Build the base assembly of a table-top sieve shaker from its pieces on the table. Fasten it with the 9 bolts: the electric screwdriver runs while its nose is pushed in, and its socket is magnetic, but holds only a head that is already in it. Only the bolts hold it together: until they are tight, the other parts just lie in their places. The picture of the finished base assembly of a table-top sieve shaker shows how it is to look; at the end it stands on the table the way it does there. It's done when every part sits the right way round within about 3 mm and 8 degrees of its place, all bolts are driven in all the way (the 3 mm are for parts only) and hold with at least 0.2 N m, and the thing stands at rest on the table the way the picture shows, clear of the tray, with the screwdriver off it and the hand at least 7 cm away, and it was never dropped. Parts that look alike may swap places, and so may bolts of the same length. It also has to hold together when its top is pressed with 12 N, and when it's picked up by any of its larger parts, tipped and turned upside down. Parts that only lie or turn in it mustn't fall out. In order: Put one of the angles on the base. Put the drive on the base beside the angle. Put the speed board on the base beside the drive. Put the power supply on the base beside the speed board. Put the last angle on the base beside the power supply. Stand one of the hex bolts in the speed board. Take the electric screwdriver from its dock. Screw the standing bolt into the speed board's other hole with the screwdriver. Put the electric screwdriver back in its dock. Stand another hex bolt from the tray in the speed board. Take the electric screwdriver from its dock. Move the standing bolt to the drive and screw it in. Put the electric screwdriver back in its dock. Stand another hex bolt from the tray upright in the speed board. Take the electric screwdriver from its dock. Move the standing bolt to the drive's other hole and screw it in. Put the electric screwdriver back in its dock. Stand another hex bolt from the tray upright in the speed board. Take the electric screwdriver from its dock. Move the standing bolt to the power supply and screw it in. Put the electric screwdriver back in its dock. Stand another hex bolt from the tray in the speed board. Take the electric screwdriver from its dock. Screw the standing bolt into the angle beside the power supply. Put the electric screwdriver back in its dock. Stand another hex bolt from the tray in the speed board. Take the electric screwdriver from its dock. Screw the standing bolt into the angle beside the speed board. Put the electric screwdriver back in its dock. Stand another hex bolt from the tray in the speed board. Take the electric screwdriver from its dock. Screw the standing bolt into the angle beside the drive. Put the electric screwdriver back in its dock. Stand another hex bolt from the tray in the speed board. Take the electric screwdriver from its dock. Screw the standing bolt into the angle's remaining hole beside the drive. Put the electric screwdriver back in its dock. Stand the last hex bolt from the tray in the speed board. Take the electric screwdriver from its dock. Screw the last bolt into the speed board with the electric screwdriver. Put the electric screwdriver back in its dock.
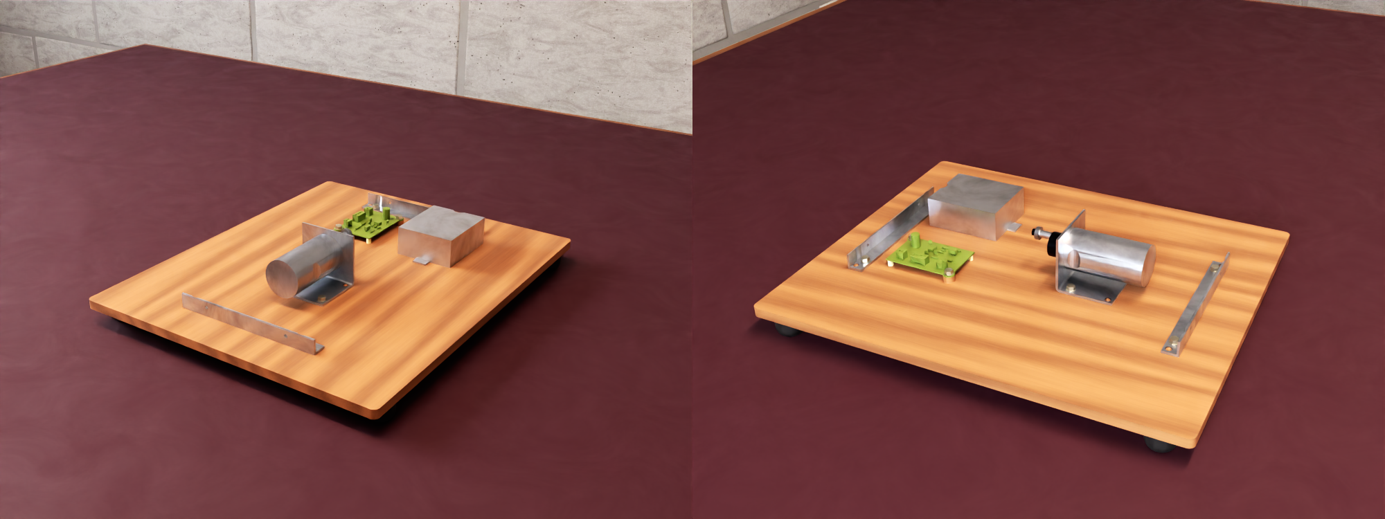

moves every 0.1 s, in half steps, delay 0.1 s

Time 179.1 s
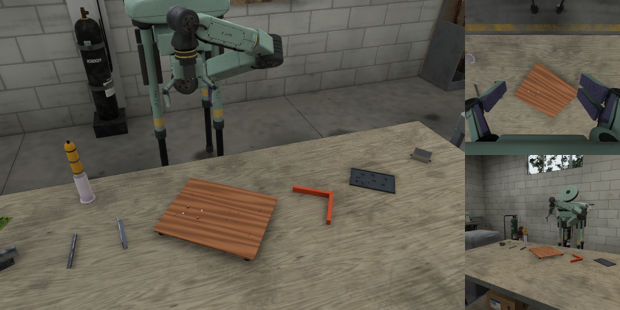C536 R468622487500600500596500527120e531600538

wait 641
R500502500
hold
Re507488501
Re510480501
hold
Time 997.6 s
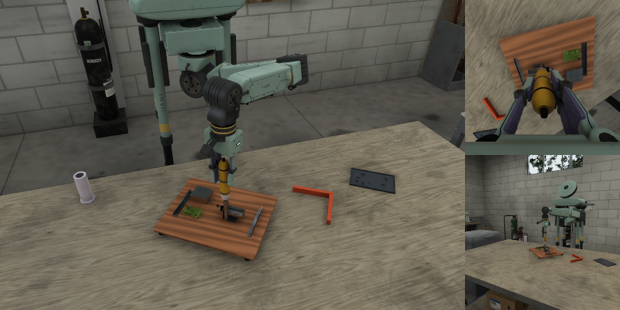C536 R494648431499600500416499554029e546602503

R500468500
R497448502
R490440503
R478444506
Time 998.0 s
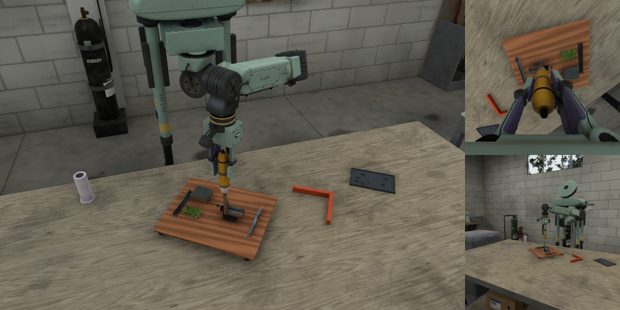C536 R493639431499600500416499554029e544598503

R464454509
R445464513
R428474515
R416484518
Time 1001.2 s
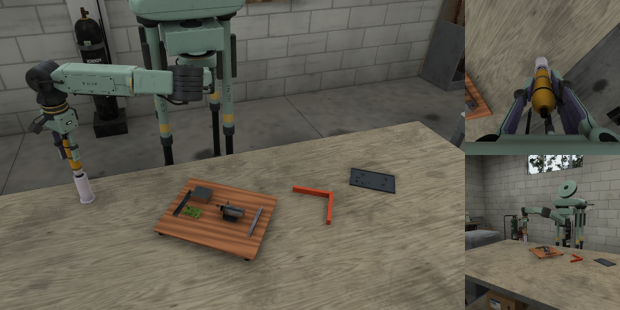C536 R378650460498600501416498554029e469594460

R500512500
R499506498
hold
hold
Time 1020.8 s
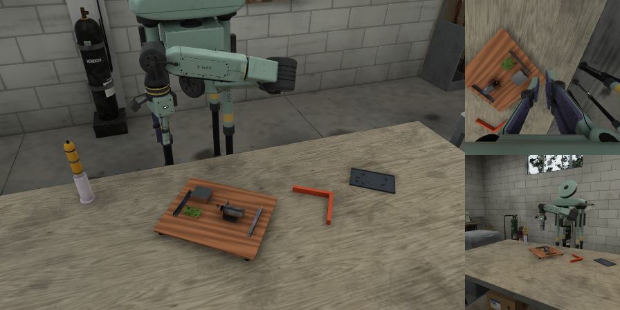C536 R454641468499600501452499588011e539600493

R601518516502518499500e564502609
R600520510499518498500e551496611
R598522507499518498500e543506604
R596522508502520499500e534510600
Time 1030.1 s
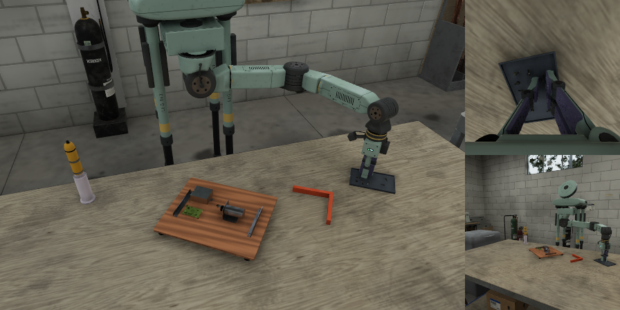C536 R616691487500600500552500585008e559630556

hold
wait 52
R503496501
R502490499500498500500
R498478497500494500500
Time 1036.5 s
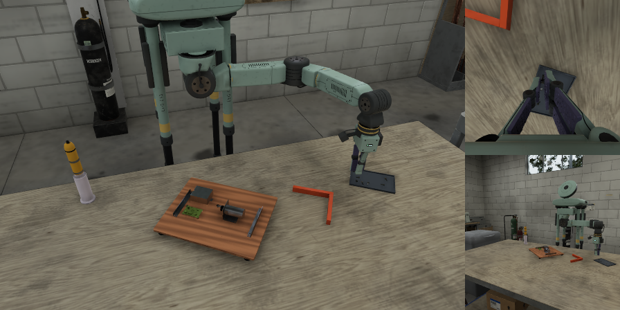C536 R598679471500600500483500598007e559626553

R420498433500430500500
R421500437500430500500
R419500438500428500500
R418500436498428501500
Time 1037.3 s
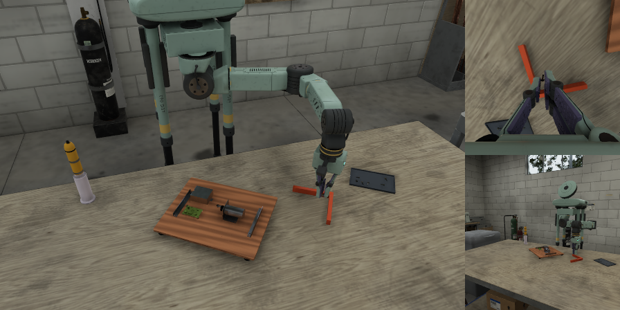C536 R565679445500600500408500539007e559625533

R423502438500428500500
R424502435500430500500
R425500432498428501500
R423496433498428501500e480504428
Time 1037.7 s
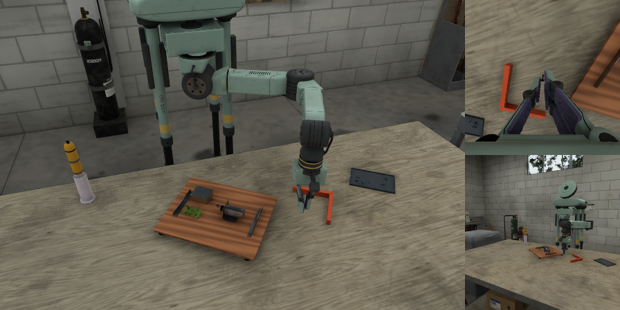C536 R546679430500600500402500481007e556624519

R420496433500428500500
R424498435500430500500
R424500435498430501500
R426500438498430501500
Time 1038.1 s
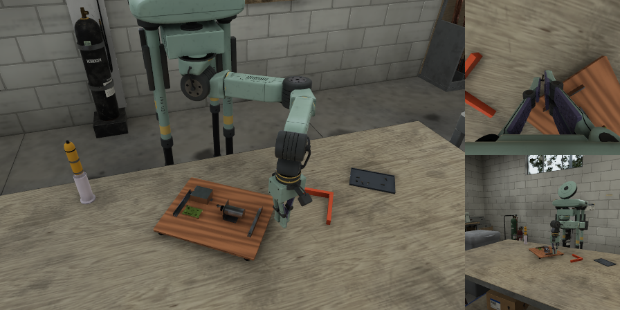C536 R531678417500600500422500438007e550624503

R424498439500432500500
R422502439500434500500
R426508443499444498500
R439514454499456498500e464512449
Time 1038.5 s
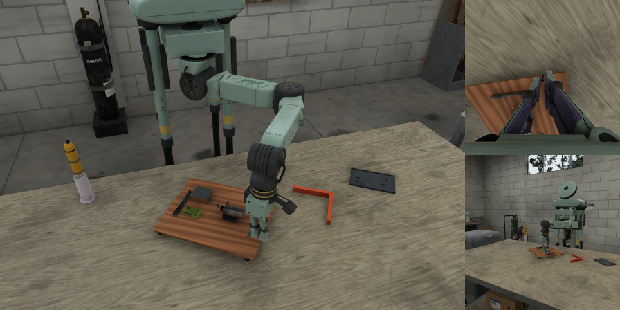C536 R514679404500600501461500408007e540623488

R460514470498472501500
R477514483498484501500
R491512492
R498504497
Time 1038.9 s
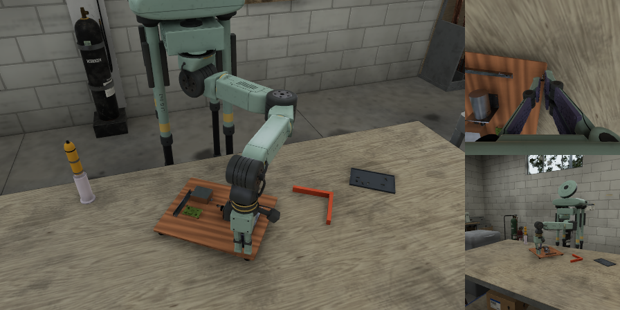C536 R506682398500600500479500402007e536625483

hold
hold
R500500500
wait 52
R500502500
R498508501
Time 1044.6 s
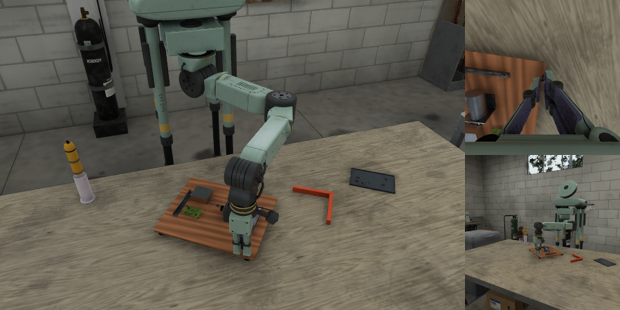C536 R506682398500600500479500402007e536626483

R498516504
R499514503
R500510500
R499506498
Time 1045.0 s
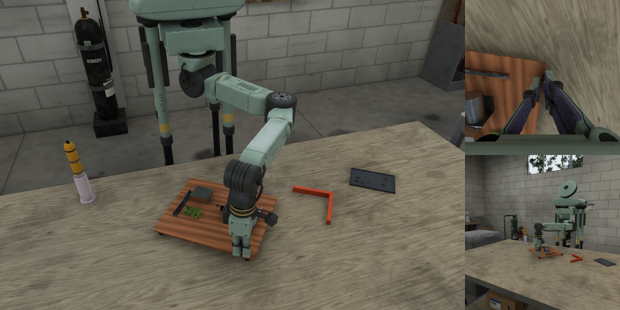C536 R505685398500600500479500402007e536627483

R497506499
R498506501
R500504500
R502502499
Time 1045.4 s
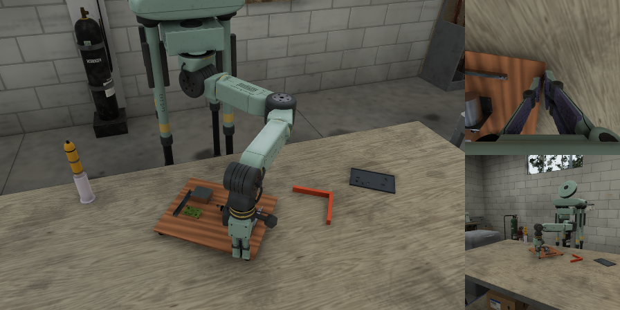C536 R505686398500600500479500402007e536628483

R500502500500500500507
hold
R500500500
hold
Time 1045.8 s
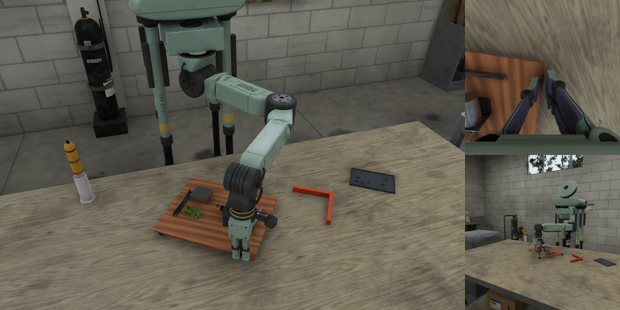C536 R505686398500600500479500402013e536628483

R500500500500502500500
R500498500500508500500
R500496500500514500500
R499498498500518500500
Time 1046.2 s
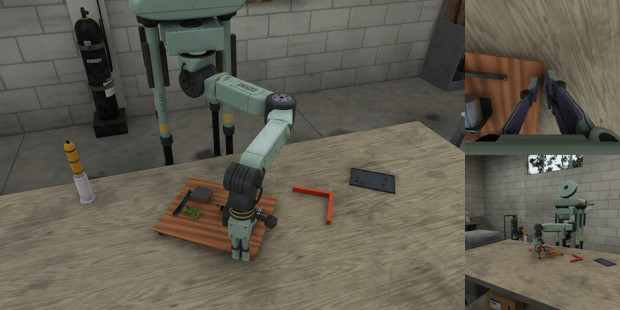C536 R505686398500600500475500403014e536627483

R499500498499518498500
R503500498497510495500
R506498499496502489500
R508498498495500482500
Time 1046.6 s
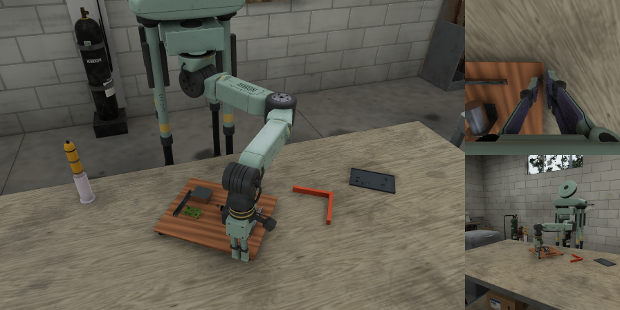C536 R506686398503600499465500406014e536626483

R505500497493500476500
R503498498489500469500
R504498500486500464500
R504498500486500464500
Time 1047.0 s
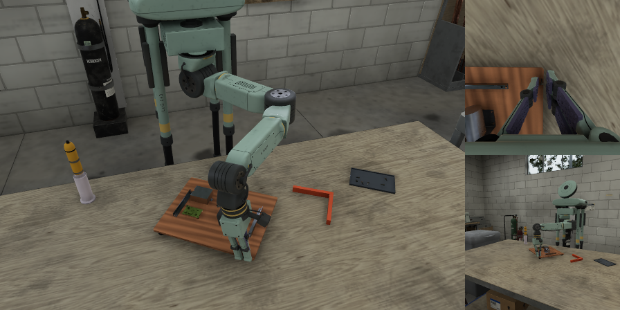C536 R507685398522597492465500406014e535622482

R503498501486500464500
R499500503488500463500
R495500503488500463500
R492500502488500463500
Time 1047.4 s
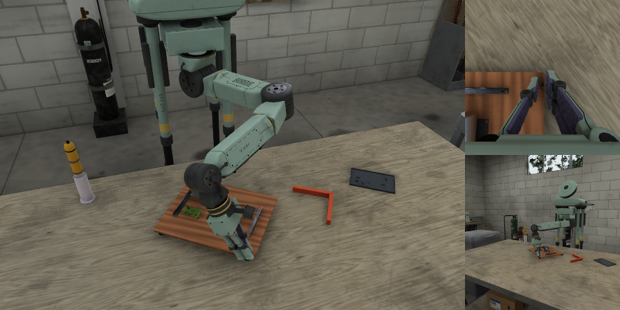C536 R507685398551584481465500406014e531617479

R495502503488500463500
R495502503486500464500
R495502503486500464500
R492502502488500463500
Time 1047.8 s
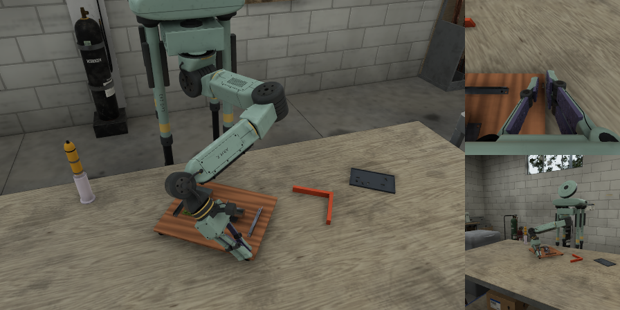C536 R506686399569568474465500406014e524616473

R492504502488500463500e447486463
R492504502488500467500
R497500502491500473500
R498502501494500481500
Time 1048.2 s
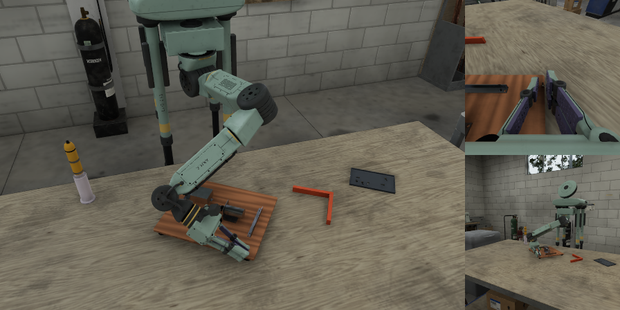C536 R504686399583546469465500406014e515615467

R498502501495500487500
hold
R500502500
hold
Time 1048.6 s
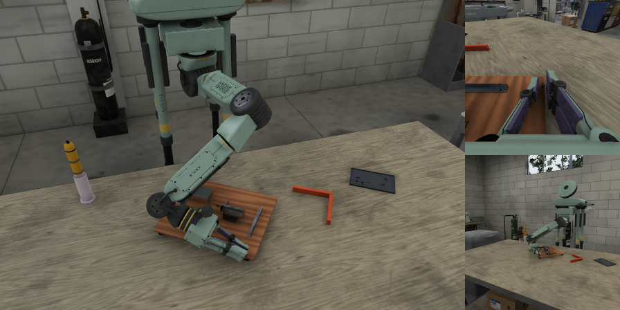C536 R504686399587538468465500406014e513616465

hold
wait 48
R500502500
R501504497
hold
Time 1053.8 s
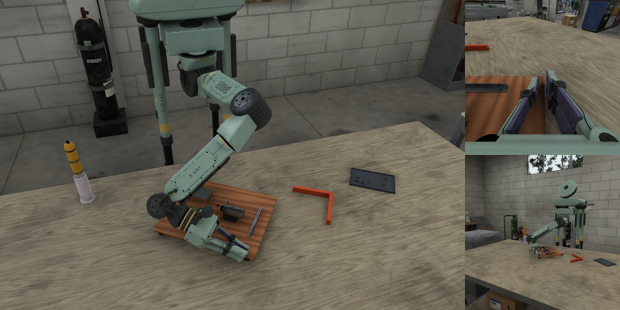C536 R504687399587538468465500406014e513617465

hold
R500502500500500500486
hold
hold
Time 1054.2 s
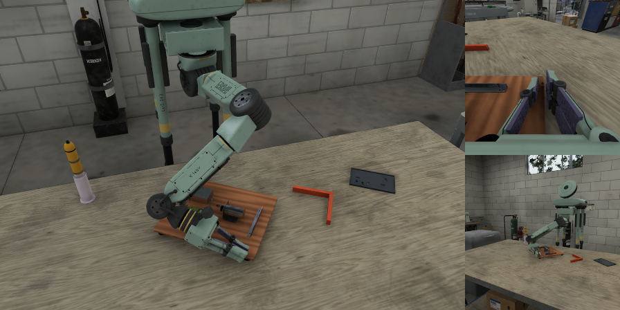C536 R504687399587538468465500406007e512617465

hold
hold
hold
hold
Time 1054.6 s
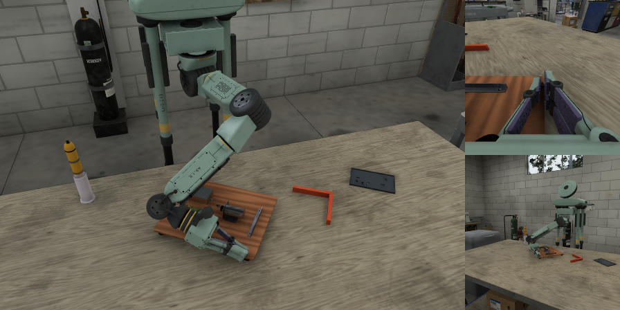C536 R504687399587537468465500406006e512617465

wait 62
R500500500
R500498500
R500492500
R500484500
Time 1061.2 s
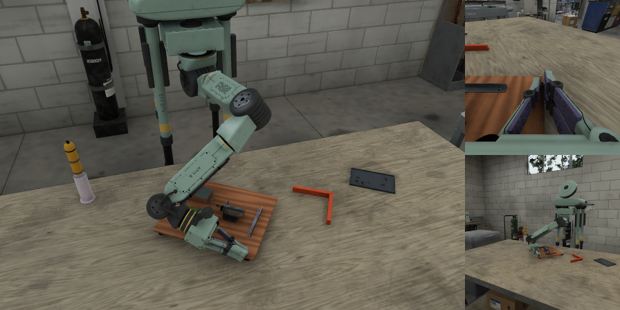C536 R504687399587538468465500406006e513616465

R500476500501500502500
R500468500501500506500
R496460505504500516500
R490456510510502526500
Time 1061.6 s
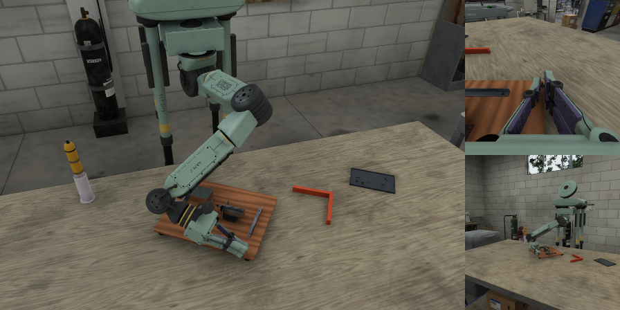C536 R504680399584543468465500406006e515611468

R481456520515502539500
R471462530518502552500e551464549
R462472538520502560500
R453484547524502562500
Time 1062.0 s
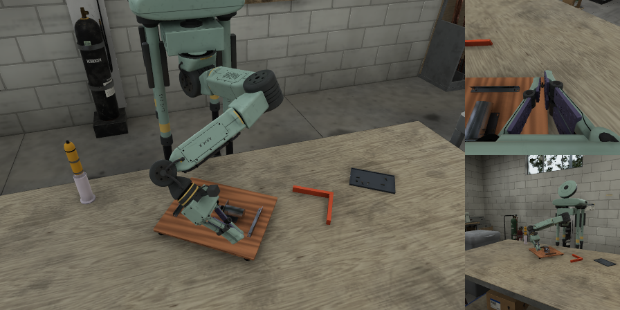C536 R499672404567570473463499407006e526604478

R448496555524502562500
R443500562524502562500
R442502565524502562500
R445504561523502561500
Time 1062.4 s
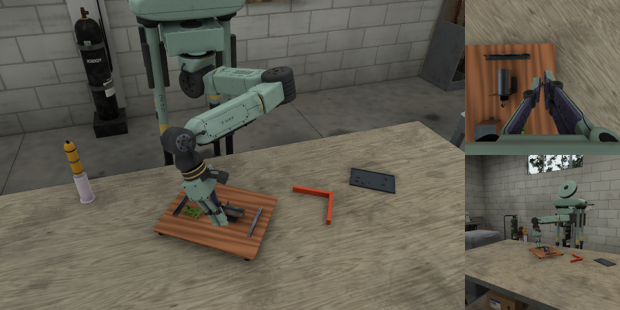C536 R488671417528595487462499408006e538610487

R447514557523502556500
R452524550518502545500
R463532540513502532500
R474538526508502518500
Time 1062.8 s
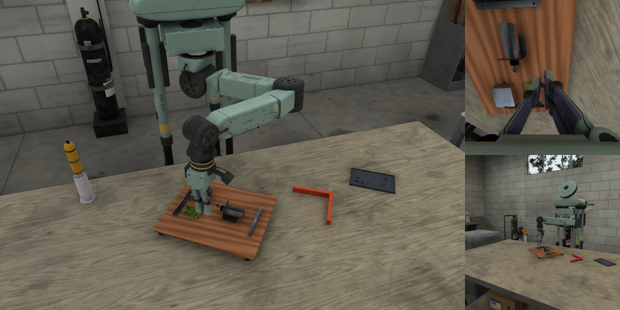C536 R477674428492600501461498408006e544622494

R485536518503500510500
R493526508
R499516503501500502500
hold
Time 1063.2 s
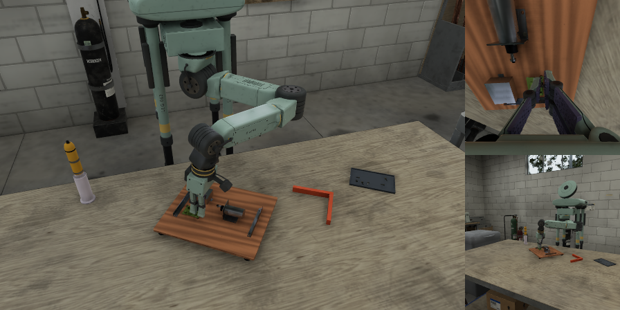C536 R474680432486599503461497408006e545627495

hold
R500500500
hold
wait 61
R501504502497500499500
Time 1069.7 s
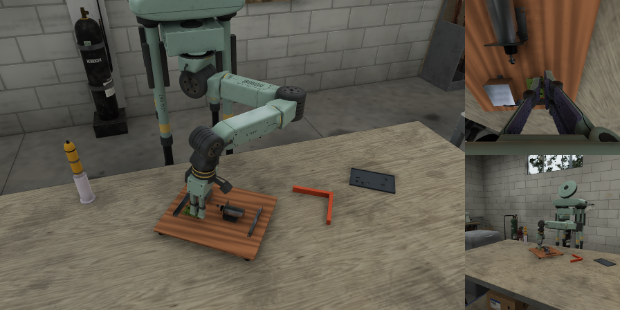C536 R474681432485599504461498408006e545627495

R503510501496500500500
R503510501
R500508500
hold
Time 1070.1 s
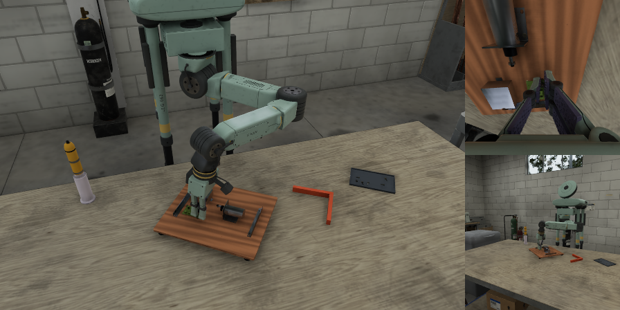C536 R475683432485599502461496408006e546628496

hold
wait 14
R500502500
R502506499
R502508499
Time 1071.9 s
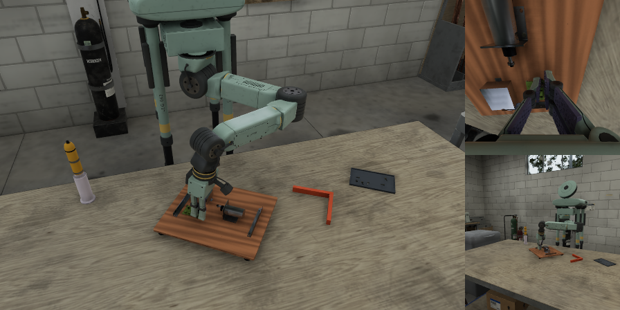C536 R475683432485599502461496408006e546629496

R500508500
R500508500
R500510500
R500512500
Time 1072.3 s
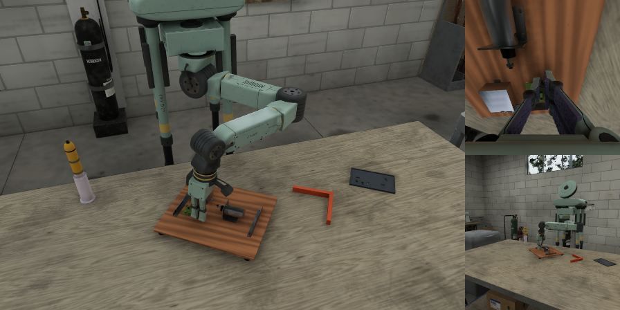C536 R475684432485599502461496408006e546629496

hold
R502514499
hold
hold
